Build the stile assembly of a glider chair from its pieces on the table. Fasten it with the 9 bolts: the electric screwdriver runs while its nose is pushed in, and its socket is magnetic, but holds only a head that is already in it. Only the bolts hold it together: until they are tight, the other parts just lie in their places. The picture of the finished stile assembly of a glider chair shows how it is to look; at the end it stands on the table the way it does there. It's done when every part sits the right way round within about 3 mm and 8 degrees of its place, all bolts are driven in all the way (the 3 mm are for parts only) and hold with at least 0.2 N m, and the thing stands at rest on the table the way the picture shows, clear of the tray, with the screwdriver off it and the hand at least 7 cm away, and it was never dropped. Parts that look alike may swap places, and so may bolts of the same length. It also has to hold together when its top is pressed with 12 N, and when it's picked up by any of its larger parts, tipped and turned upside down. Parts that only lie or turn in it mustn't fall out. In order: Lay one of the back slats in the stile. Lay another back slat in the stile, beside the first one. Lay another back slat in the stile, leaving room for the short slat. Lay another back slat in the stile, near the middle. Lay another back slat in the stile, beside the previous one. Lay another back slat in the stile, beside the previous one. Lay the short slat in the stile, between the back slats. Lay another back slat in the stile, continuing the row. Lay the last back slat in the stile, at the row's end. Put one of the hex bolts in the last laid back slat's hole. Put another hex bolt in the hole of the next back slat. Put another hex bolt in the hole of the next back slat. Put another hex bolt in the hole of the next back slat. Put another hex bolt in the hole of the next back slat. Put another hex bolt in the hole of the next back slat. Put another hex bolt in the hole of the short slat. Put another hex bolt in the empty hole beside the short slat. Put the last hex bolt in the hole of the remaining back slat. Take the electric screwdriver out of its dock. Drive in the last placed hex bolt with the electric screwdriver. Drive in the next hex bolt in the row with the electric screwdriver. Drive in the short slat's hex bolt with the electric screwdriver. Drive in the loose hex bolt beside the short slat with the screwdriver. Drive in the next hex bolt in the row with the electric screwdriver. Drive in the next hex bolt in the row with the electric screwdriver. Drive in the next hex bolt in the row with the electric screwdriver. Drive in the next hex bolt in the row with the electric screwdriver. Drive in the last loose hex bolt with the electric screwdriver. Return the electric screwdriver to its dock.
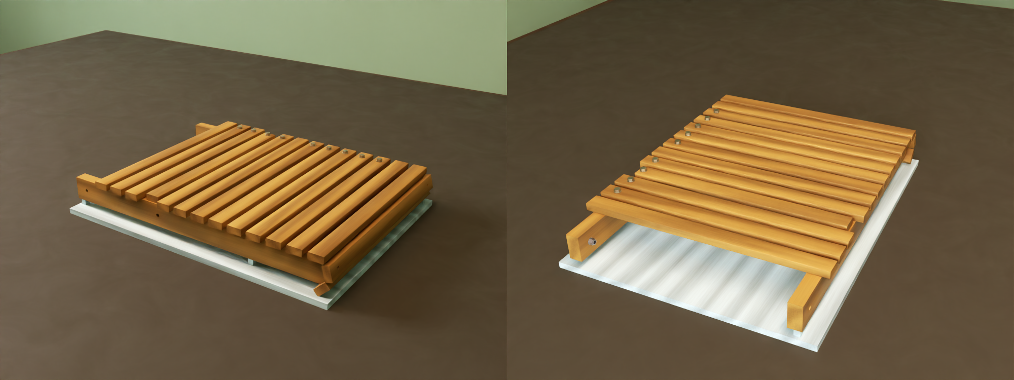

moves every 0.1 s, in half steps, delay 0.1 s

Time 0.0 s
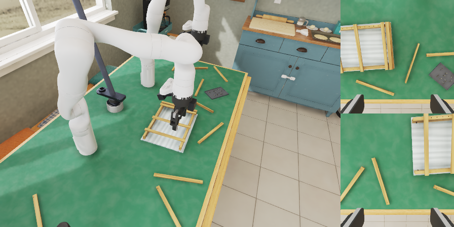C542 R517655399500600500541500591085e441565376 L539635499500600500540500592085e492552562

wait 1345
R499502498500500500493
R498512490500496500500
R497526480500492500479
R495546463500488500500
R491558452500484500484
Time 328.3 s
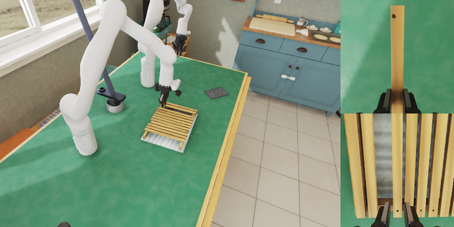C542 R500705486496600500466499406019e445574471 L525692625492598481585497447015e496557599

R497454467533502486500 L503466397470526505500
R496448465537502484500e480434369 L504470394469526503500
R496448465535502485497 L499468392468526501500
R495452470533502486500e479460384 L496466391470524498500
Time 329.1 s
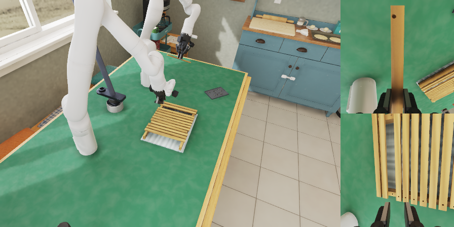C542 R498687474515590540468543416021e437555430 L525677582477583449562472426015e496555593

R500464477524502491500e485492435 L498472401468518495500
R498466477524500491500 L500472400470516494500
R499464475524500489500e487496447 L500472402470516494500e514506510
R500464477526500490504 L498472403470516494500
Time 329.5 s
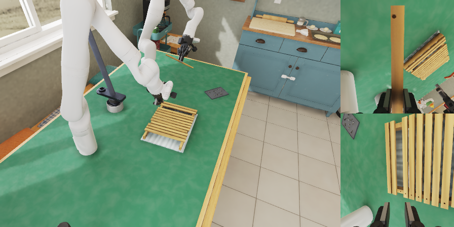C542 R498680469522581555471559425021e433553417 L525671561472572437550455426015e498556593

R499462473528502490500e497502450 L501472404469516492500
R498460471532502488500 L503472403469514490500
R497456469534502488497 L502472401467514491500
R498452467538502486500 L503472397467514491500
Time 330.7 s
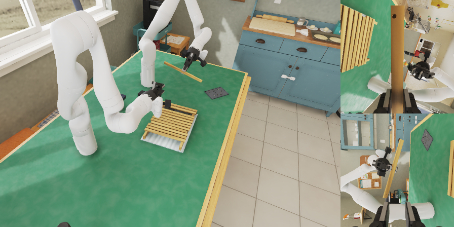C542 R497648448541512591496599489022e441562381 L526653497460526412515407465015e523568596

R507488519512498498500 L501466397465502485500
L502468399465500485500
L497474403471498489500
L491482412478498493500
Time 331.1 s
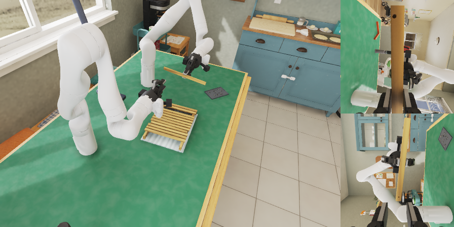C542 R498644449541500591500600500026e446566376 L526646475459508409504401489015e539578593

L487490428488498496500
R500500500500500500503 L487496447495498498500e526520473
R500500500500500500503 L490500467
R500500500500500500503 L495500485
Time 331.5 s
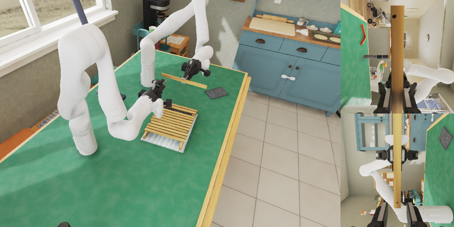C542 R498644449541500591499600500026e446567376 L523643460459500409500400500015e548585585

R500500500500500500497
hold
hold
hold
hold
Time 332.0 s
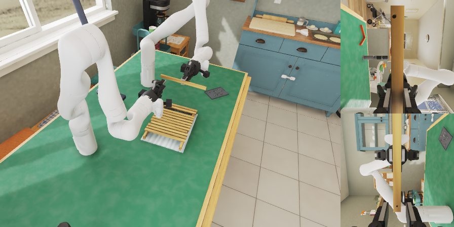C542 R498644449541500591499600500024e446567376 L523643458460500409500400500015e548585584

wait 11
R500500506
R504500518
R510500533502498499500
R514500544
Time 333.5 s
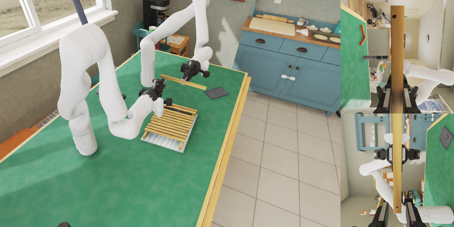C542 R498644451541500591500600500024e447567377 L523643458460500409500400500015e549585584

R515500546
R509500537
R508502523
R505500515
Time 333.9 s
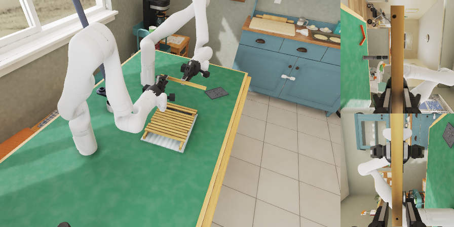C542 R501644459540499592500600501024e451567380 L523643458460500409500400500015e549585584

R503500509
R501500504
R500500500500500500488
hold
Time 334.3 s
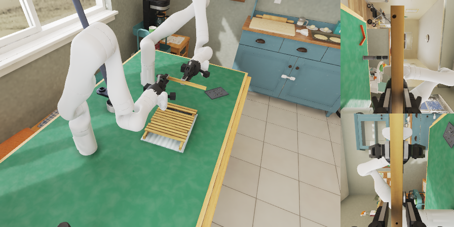C542 R502644461540499592500600501024e452568381 L523643458460500409500400500015e548585584

hold
hold
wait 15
L500500500500500500515
hold
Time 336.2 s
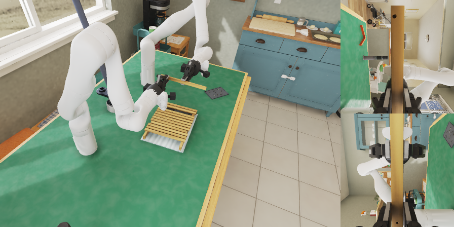C542 R502644461540499592500600501015e452568381 L523643458460500408500400500015e548585584

hold
hold
hold
hold
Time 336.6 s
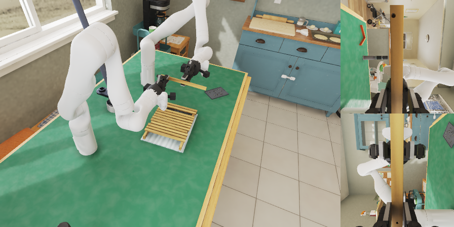C542 R502644461540499592500600501015e452568381 L523643458460500408500400500030e548585584

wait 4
R498500494 L503500508
R490500478 L511500526
R486512473489500504500 L521502541
R487538498468500512500 L522502543
R493560526454498519500 L522504537502500499503
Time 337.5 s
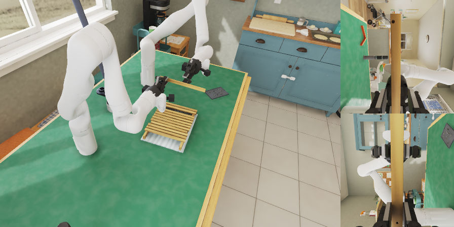C542 R500645458540502592499600498015e449566380 L525644463460500408500400500030e547585588

R497564539450498520500 L522512532506500493500
R503560537449498519500 L528522535512502487495
R503554537451498518500e440464586 L537532548520502478500
R502550535456500518500 L546540562526502471492
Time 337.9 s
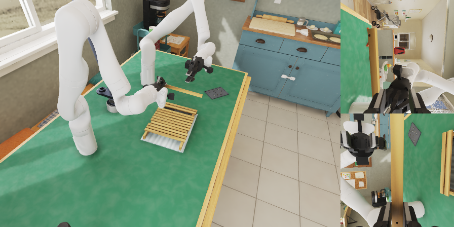C542 R499658464536537586486593466015e438556398 L530646471460506409496400495033e543582592

R503544531461500514500 L554546572529504468500
R502540529464498513500 L557548573531506467500
R503536526468500512500e487494541 L561550574533506469500
R503532525472500510500 L558548572533508469496
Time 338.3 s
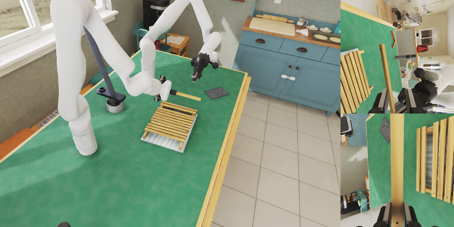C542 R500668471529563572477578442015e431553409 L541655485462532413474406477025e532572592

R501530521474500510500e502498540 L558546570531510469500
R501530521476498509500 L555546569532512471497
R501530519476498509500e508502544 L558546570532512471500
R501530519476500511500 L558546570532512471500
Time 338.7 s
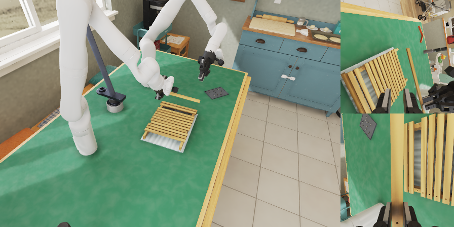C542 R500673475524575561472566430015e432553416 L551664498467555423456419461018e527568589

R499528520476500511500e509506554 L558546570533512473500
R501528519476500509500 L555546569533514473496
R501528521476498509500e511510564 L558548570533514473500
R501530521476498511500 L558548570535516474500
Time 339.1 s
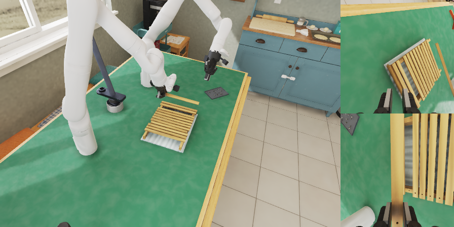C542 R500680480517587546468549419015e435554427 L565674515475578443436442449014e526566585

R501532521474498511500 L561550574535516474500
R502534523471498513500 L561552574536516476496
R502544529465498515500e527538603 L562550575539516477500
R503552531459498517500 L558546572539518477500
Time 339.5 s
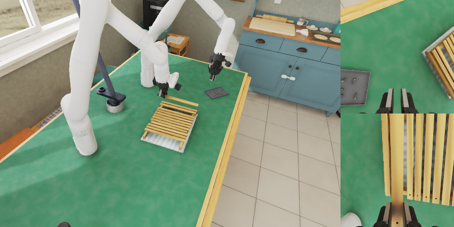C542 R501686484508595530466531411015e439558441 L578684531485593466422468446010e528567579

R498564530461496516500 L558542570535518479500
R499568526471498513500 L551542564532516482500
R497562516482498509500 L539534549527512486500
R500546506 L524524532520510491503
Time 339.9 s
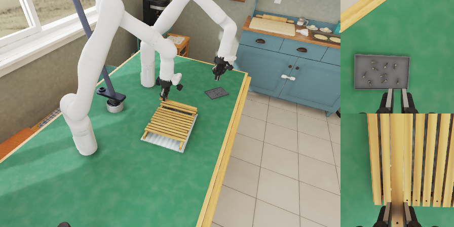C542 R501696489499600507466506406015e447570463 L588692545495599488414489450010e531568573

R502526499 L512512515
L503506503506502498500
R500500500
L499500498500500500503
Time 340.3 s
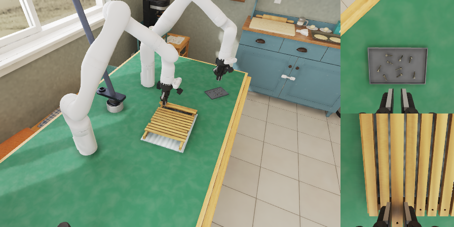C542 R501705491496600502466500406015e450574467 L593696551500600500411500454010e533569570

L500500500500500500503
L502500499500500500495
hold
L500500500
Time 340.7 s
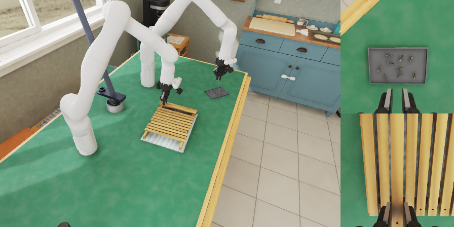C542 R501705491496600502466501406015e450574467 L593696551500600500411500454013e533569570

hold
hold
hold
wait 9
R500510500
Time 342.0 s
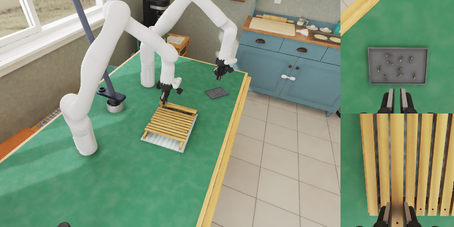C542 R501705491496600502466501406015e450574467 L593696551500600500411500454008e533569570

R498524501
R497530499
R500522500499500498500
R502514499
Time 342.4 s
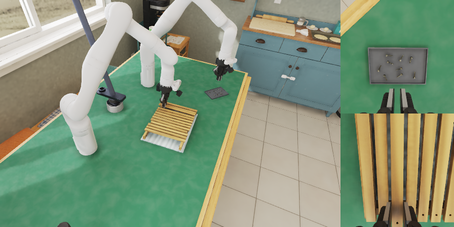C542 R501709491496600502466500406015e451575468 L593696551500600500411500454008e533569570

R501510502
hold
R500502500
hold
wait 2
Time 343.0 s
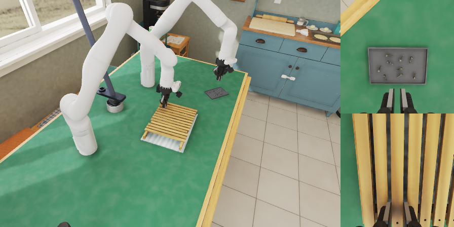C542 R501711491497600502467500406015e452576469 L593696551500600500411500454008e533569570

Re506500493
hold
hold
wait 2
R500500500500500500504
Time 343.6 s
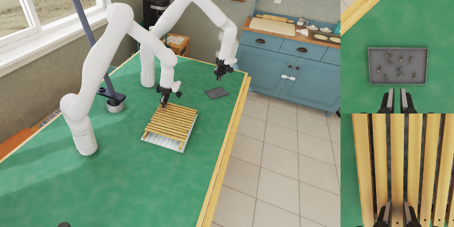C542 R501711491497600502466500406015e452576468 L593696551500600500411500454008e533569570

hold
hold
hold
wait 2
R500492500
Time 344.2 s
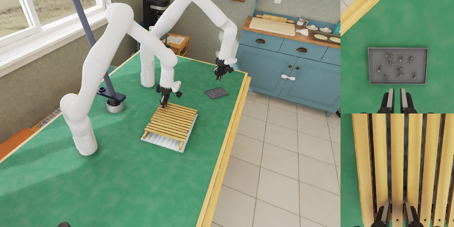C542 R501711491497600502466500406019e452576468 L593696551500600500411500454008e533569570

R500478500
R500470500
R498472501
R502478495500492500500
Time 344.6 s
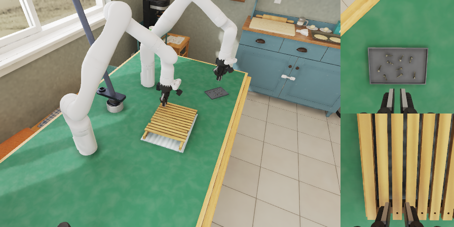C542 R501707491497600502466501406019e451574467 L593696551500600500411500454008e533569570

R509478488500476500500
R513478476500458500503e514486463
R515476471502446499503e526482437
R517474466501440497497e532480420
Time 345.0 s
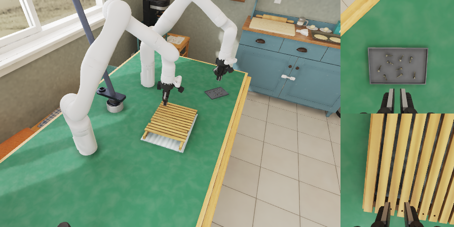C542 R503702488497600501488501401019e451572463 L593696551500600500411500454008e533569570

R519472465501440497500e536484417
R518474468500440500493e529490428
R519474470502444499500e520492439
R515478471502446499500e516494445
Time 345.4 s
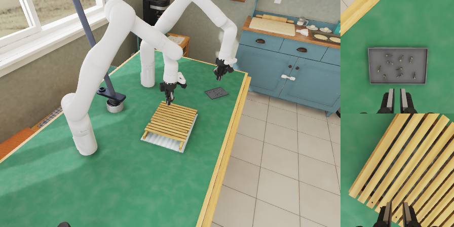C542 R507696480498600501531501405015e457568446 L593696551500600500411500454008e533569570

R514476469499446498500
R514474469499444498500e511494449
R514474469500444500503e519498436
R517474464500444500497e528504424
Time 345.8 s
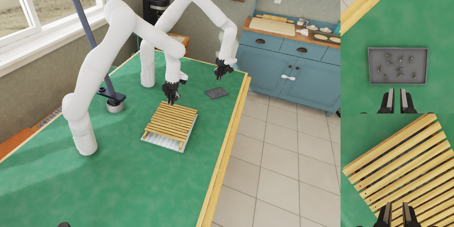C542 R510691474499600500566501425015e460567436 L593696551500600500411500454008e533569570

R516476469500442500500e529510421
R517478470500446500495e525512429
R513482476500458500504
R509488484500470500514
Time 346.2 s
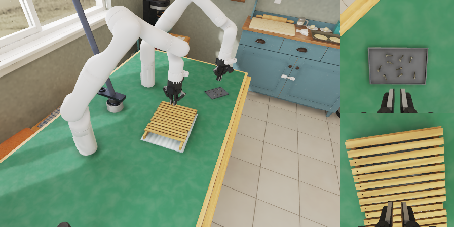C542 R514686468500600500590500457011e465568420 L593696551500600500411500454008e533569570

R504494492
hold
R500502500500500500484
hold
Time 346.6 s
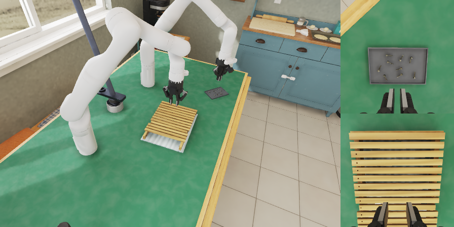C542 R515685466500600500594500466025e465568417 L593696551500600500411500454008e533569570

hold
hold
hold
hold
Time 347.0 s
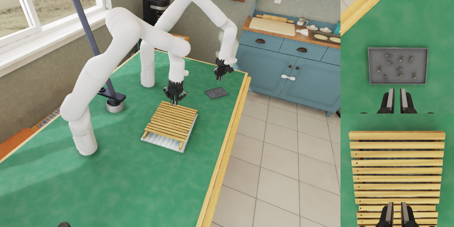C542 R515685466500600500594500466010e465568417 L593696551500600500411500454008e533569570

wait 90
L497504497500502500500
L492516490502508499500
L489532481504516501500
L483548472505524502500
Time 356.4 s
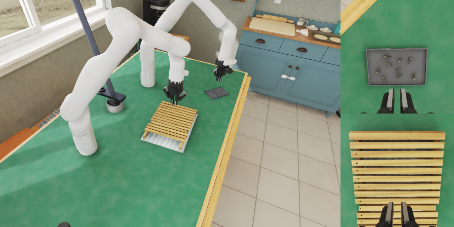C542 R515685466500600500594500466010e465568417 L592698549500600501409500458008e533570569

L483558470505526502500
L485562469505524502500
L489558476504520501500
L493544488
